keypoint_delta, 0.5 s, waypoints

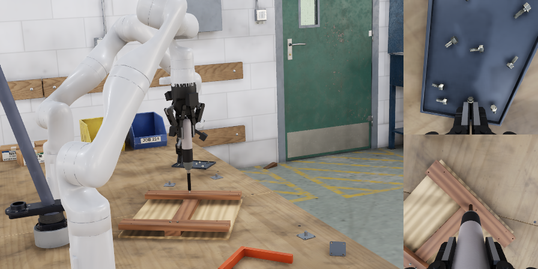R -66 349 1702, -1 100 1, 83 0 56, 32. L -112 554 2175, -17 99 3, -20 0 -98, 2. Camera 584, -1 21 98, 100 5 0

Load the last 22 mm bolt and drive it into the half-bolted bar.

R501507500507500503491500492 L499479495501500504499500496
